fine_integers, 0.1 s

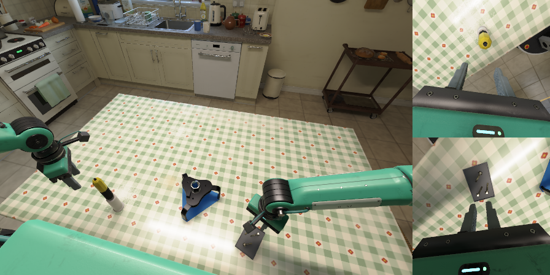R 381 -106 151, -1 1 -100, 47 88 0, 19. L 329 517 276, -1 0 -100, -73 -69 1, 52. Head 14 46. Camera 132 21 798, 67 17 -72, 24 -97 0
38102,-10583,15065,-7536,-30409,-67,1897,32877,51685,27592,28788,-12430,-93,5229,2449,8029

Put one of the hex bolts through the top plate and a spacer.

37695,-10312,13838,-8770,-30370,45,1896,32868,51698,27586,28788,-12432,-96,5229,2447,8034
